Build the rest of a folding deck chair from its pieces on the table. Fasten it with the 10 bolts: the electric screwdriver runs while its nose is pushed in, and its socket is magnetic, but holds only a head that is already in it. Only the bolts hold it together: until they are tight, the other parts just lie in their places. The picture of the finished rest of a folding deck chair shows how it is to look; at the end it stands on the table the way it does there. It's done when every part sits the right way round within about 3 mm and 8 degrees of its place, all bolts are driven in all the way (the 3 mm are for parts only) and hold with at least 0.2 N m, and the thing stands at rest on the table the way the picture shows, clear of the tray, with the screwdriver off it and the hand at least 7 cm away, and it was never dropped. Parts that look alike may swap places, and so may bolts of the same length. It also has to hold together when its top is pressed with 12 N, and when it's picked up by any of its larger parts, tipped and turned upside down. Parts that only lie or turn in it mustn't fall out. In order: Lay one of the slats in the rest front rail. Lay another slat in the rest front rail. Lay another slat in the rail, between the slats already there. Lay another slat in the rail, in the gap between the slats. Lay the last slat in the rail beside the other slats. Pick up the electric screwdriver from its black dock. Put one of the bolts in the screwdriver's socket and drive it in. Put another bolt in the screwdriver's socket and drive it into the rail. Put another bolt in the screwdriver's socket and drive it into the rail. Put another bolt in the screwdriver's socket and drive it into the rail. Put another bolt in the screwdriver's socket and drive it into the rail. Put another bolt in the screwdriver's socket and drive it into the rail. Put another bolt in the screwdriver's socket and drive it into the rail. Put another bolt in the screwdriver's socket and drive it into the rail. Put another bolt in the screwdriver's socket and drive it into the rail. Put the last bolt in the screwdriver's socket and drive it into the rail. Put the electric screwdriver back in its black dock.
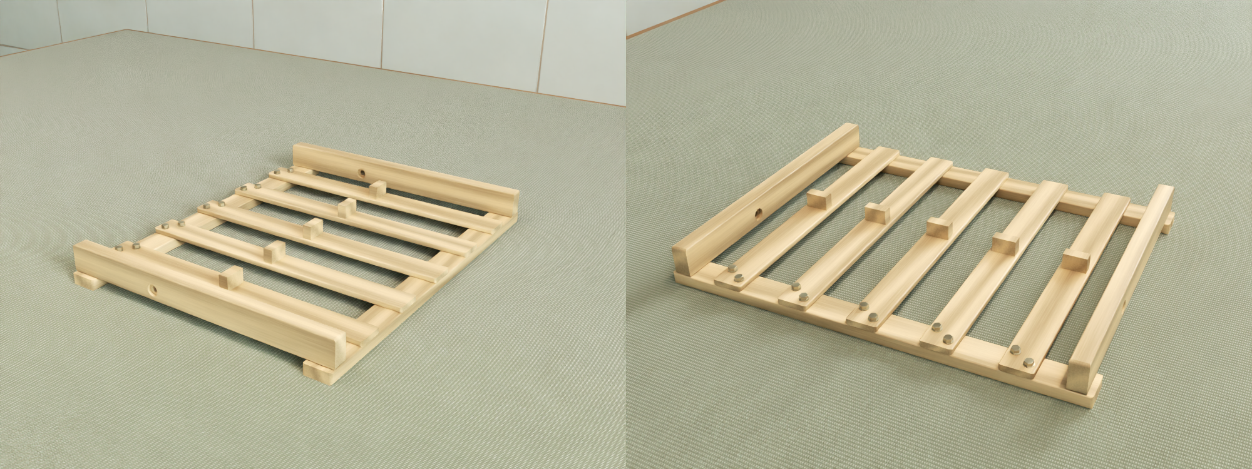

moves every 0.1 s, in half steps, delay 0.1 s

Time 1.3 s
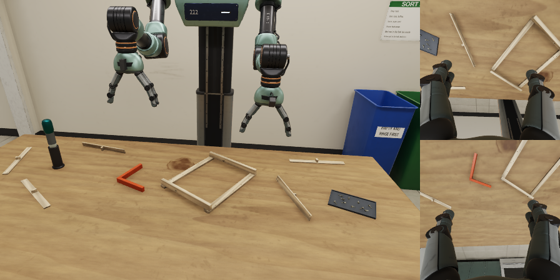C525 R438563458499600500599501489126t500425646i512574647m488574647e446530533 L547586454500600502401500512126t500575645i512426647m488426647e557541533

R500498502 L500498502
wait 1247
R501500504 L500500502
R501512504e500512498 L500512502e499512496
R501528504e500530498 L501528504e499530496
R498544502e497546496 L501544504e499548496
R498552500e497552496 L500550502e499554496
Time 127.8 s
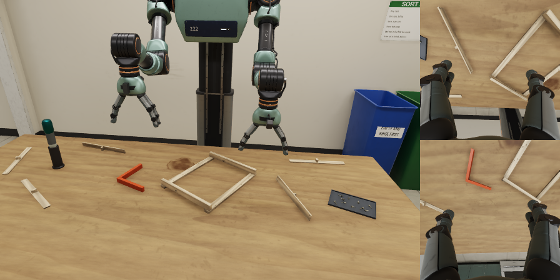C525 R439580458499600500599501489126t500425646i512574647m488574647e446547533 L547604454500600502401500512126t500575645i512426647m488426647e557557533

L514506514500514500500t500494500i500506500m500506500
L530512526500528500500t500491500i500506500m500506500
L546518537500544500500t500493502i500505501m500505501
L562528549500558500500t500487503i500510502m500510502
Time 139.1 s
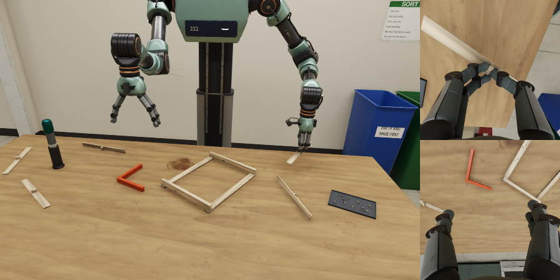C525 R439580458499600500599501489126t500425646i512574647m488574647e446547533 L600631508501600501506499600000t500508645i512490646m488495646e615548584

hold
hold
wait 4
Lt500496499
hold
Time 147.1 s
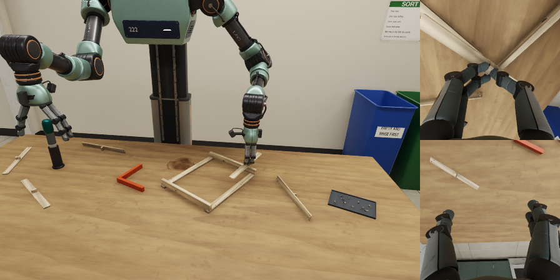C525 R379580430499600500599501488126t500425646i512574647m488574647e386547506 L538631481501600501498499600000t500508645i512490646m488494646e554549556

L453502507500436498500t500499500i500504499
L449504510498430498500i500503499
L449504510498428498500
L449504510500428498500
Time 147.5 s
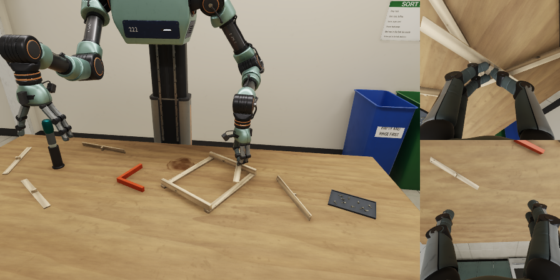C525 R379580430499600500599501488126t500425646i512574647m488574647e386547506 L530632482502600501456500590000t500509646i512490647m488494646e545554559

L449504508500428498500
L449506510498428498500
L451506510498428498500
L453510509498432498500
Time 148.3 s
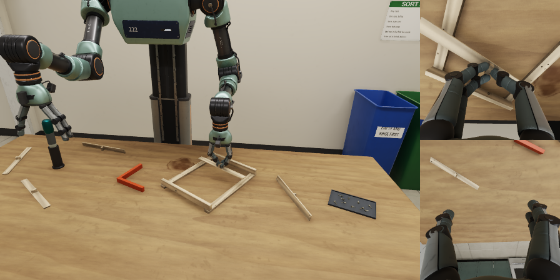C525 R378580430499600500599501488126t500425646i512574647m488574647e386547506 L512637485503600501402503518000t500509646i512490647m488494646e522564563

L496516503
L498510502498498500500
hold
hold
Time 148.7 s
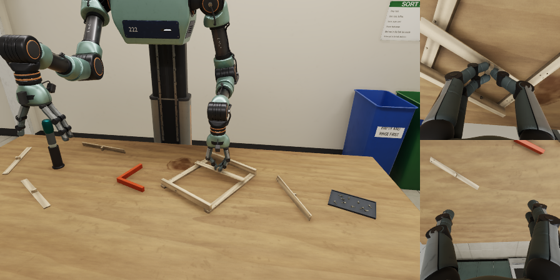C525 R379580430499600500599501488126t500425646i512574647m488574647e386547506 L510641485503600501400502510000t500509646i512490647m488494646e520564563

hold
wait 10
Lt500498499
hold
hold
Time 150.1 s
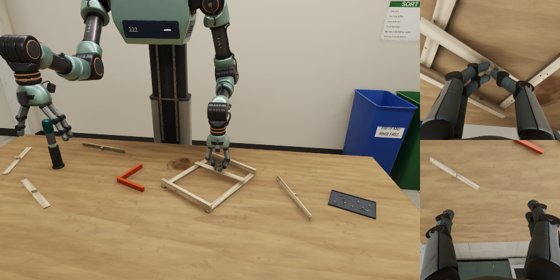C525 R379580430499600500599501488126t500425646i512574647m488574647e386547506 L510641485502600501400502509000t500509646i512490647m488494646e520564563

hold
hold
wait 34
L500498500502502500500
L502502500502504502500
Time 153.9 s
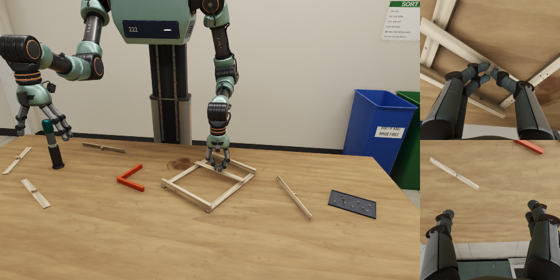C525 R379580430499600500599501488126t500425646i512574647m488574647e386547506 L510641485502600501400502509000t500509645i512490647m488494646e520564563

L502504500503506504500
L502506502
L500504502
L498504502
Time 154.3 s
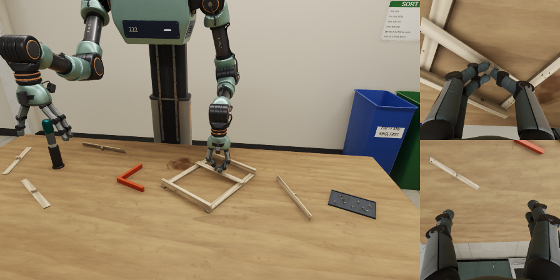C525 R379580430499600500599501488126t500425646i512574647m488574647e386547506 L511642485501600503401501513000t500509645i512490647m488494646e521565562

L498504502
hold
L500500500
L502500500
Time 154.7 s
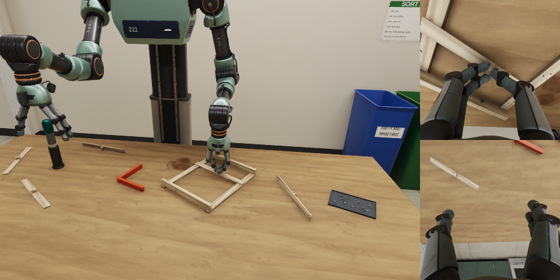C525 R379580430499600500599501488126t500425646i512574647m488574647e386547506 L511643485501600503401501513000t500509645i512490647m488494646e520565562

hold
hold
L501500504
L499500504
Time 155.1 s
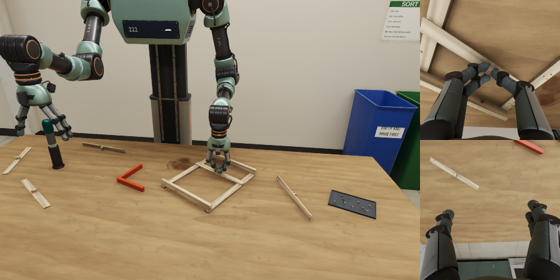C525 R378580430499600500599501488126t500425646i512574647m488574647e386547506 L511643485501600503401501513000t500509645i512490647m488494646e520565562

hold
L498498500
hold
L500498500
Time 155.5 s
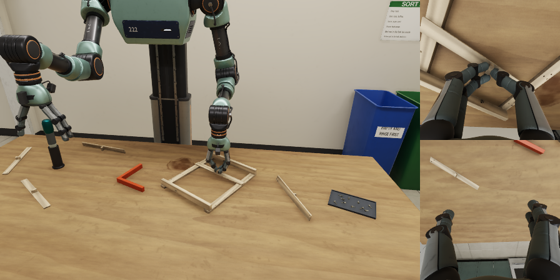C525 R379580430499600500599501488126t500425646i512574647m488574647e386547506 L510643485501600503401501513000t500509645i512490647m488494646e520565562

L502500500
hold
L500500502
Li500502499
hold
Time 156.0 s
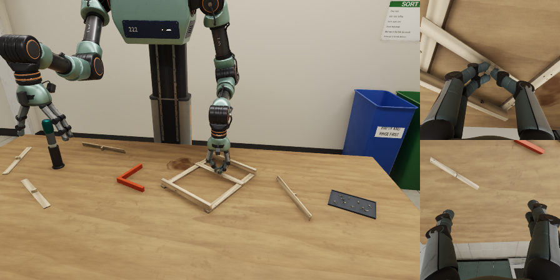C525 R378580431499600500599501488126t500425646i512574647m488574647e386547506 L511643485501600503401501513000t500508645i512491646m488494646e520565561

Li500501500
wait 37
Lt500502500i500498500m500498500
Lt500506500i500496500m500494500
Lt500507500i500495500m500493500
Lt500507501
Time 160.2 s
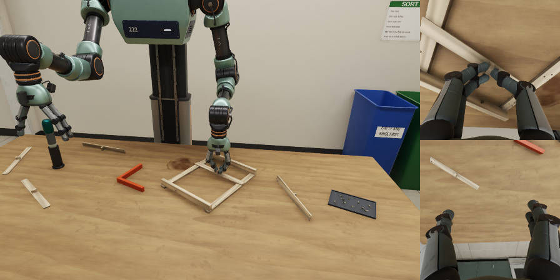C525 R379580430499600500599501488126t500425646i512574647m488574647e386547506 L511644485501600503401501513004t500511645i512490646m488490646e520565562

Lt500505501
R497502505t500505500i500495500m500495500 Lt500506501i500496500m500496500
R489512508 Lt500506501
R478528514t500510500i500490500m500490500 L498494502
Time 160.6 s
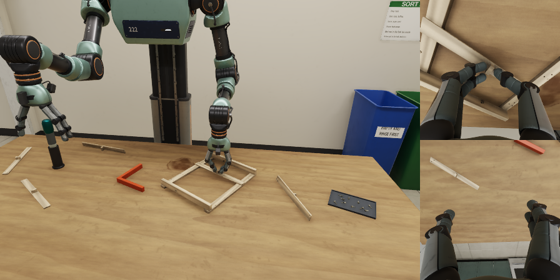C525 R378581431499600500599501489126t500428646i512571647m488571647e386547506 L511643485501600503401501513014t500516645i512485646m488485646e520565562

R465550522t500504501i500498501m500498501 L498486502t500504501
R454566530t500510503i500493502m500493502 L498476502t500501500
R448574532500502500500t500518503i500487503m500487503 L498464502t500498500
R446576533t500518502i500486502m500486502 L498458502
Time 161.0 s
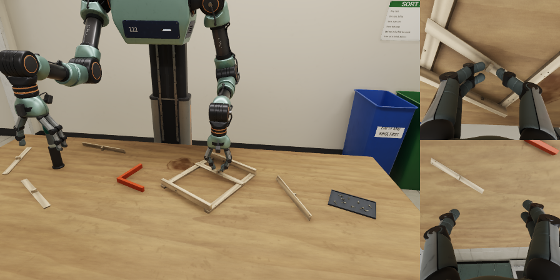C525 R372590434499600501599501488113t500435647i512565648m488565648e381551511 L511641485501600503401501513019t500520646i512484646m488484646e521564562

R444582533t500518500i500485501m500485501 L500462502t500498500
R446580533t500509499i500492499m500492499 L500474502
R448578532t500511498i500490499m500490499 Lt500499500
R446578533498502500500t500506497i500493498m500493498
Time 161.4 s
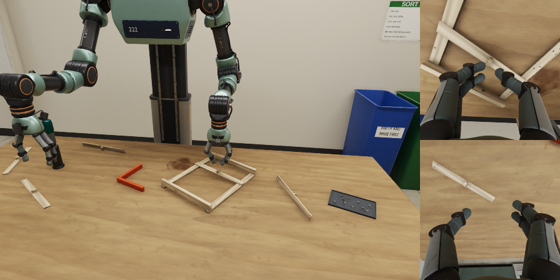C525 R360609441499600501599501488073t500457648i512547649m488547649e373555519 L510634485501600503401501513017t500518646i512484646m488484646e523564563

R444580533t500513496i500487497m500487497 L500498502
R444578533t500511496i500488497m500488497
R446576533t500522493i500478495m500478495
R451576534t500517496
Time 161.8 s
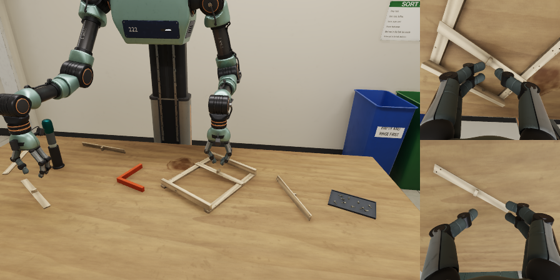C525 R350623447499600500599501487049t500469645i512535647m488535647e367557524 L510634485501600503401501513016t500517646i512484646m488484646e523564563

R458570529t500517495i500482496m500482496
R469558521t500509499i500490499m500490499
R481538511t500510497i500489498m500489498
R493520507t500509497i500490498m500490498
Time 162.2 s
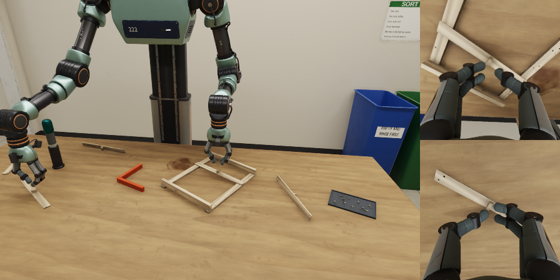C525 R341638452500600501599501487008t500489639i512515642m488515642e362557526 L510634485501600503401501513016t500517646i512484646m488484646e523564563

R498506502t500509497i500490498m500490498
R501500504500502500500t500506499i500493499m500493499
Rt500503501i500496500m500496500
Rt500486507i500510505m500510505
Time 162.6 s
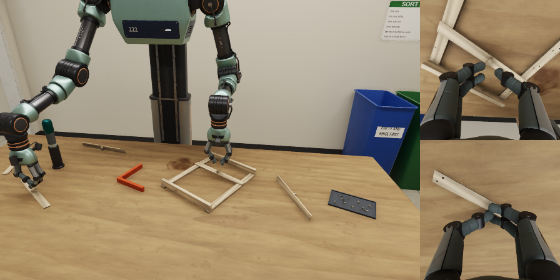C525 R340641453499600500599501487000t500497638i512506641m488506641e362556525 L510634485501600503401501513016t500517646i512484646m488484646e523564563

Rt500485507
hold
Rt500495502
hold
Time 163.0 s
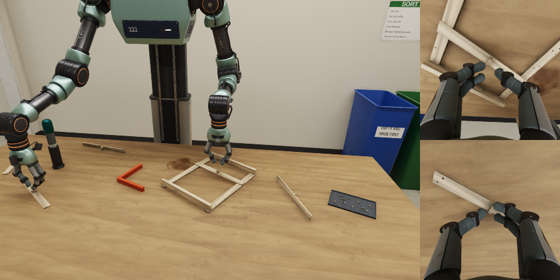C525 R340641453499600500599501486013t500484645i512514646m488514646e362556525 L510634485501600503401501513016t500517646i512484646m488484646e523564563

hold
hold
Ri500501500m500501500
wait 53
R500502500
R502506500
R504512501
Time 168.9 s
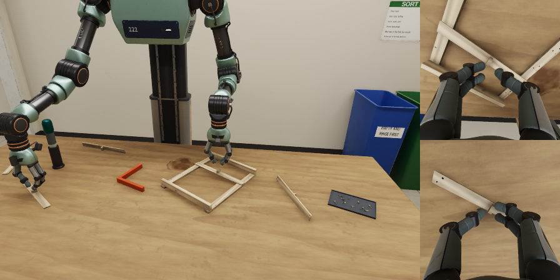C525 R340642453500600500599501486016t500483645i512516646m488516646e362556525 L510634485501600503401501513016t500517646i512484646m488484646e523564563

R504516501
R502518502
R500512500
R498508502
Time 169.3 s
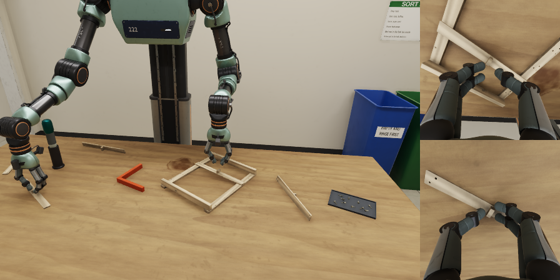C525 R340645453500600500599500486016t500483645i512516646m488516646e363555523 L510634485501600503401501513016t500517646i512484646m488484646e523564563

hold
hold
Rt500503500i500496500m500497500
Rt500504500m500496500
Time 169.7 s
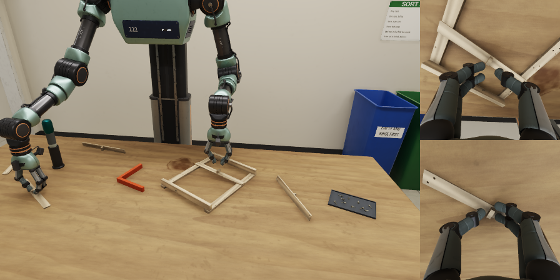C525 R340646453499600500599501486016t500483645i512516646m488516646e363555522 L510634485501600503401501513016t500517646i512484646m488484646e523564563

Rt500504500i500496500
Rt500504500i500495500m500496500
Rt500504500m500496500
Rt500504500i500495500m500496500
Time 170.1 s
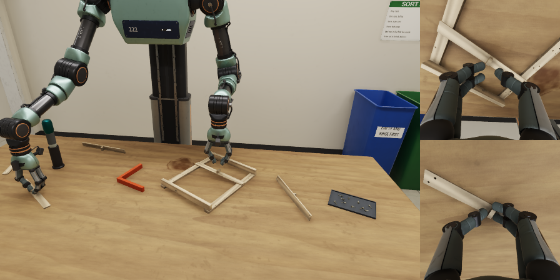C525 R340646453499600500599501486007t500487645i512511647m488512646e362555522 L510634485501600503401501513016t500517646i512484646m488484646e523564563

Rt500504500i500500499m500496500
Rt500502500i500501500m500495500
Rt500502499i500498499m500499499
R502498502t500505497i500494498m500497498
hold
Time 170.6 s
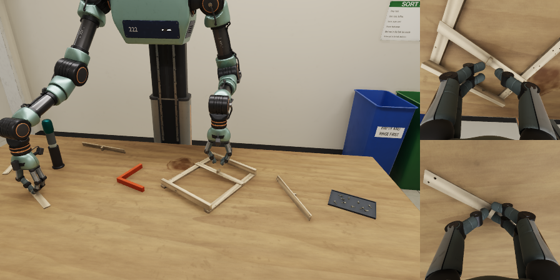C525 R340646453499600500599501486003t500490646i512510646m488509647e362555522 L510634485501600503401501513016t500517646i512484646m488484646e523564563

R500498502t500505498i500496499m500496498
Ri500498500
hold
hold
